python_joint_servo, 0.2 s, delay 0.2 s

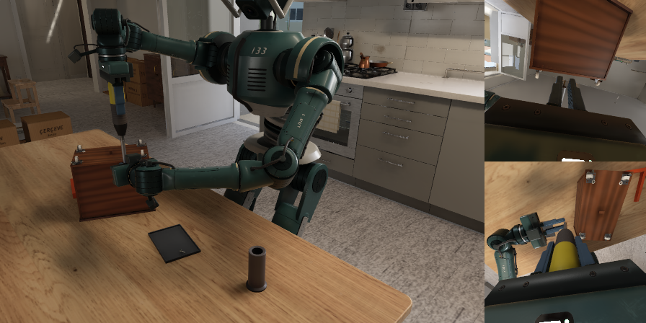R joints 105 22 -89 81 -77 99 70, 497 -77 350, 0 -1 -100, -17 -99 1, 37. L joints 48 16 -53 65 -58 65 -84, 499 -67 188, -17 -97 -19, 98 -18 0, 12. Torso joints 418. Base. Camera 881 823 577, -62 -68 -38, -74 67 1
right.servo_j([1.829, 0.379, -1.550, 1.422, -1.352, 1.723, 1.229])
right.gripper.move(0.037)
left.servo_j([0.844, 0.275, -0.929, 1.139, -1.005, 1.127, -1.471])
left.gripper.move(0.012)
torso.move(0.418)
base.move(0.000, 0.000, 0.000)

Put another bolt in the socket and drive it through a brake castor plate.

right.servo_j([1.849, 0.373, -1.538, 1.414, -1.338, 1.744, 1.231])
right.gripper.move(0.001)
left.servo_j([0.839, 0.304, -0.919, 1.159, -0.997, 1.141, -1.468])
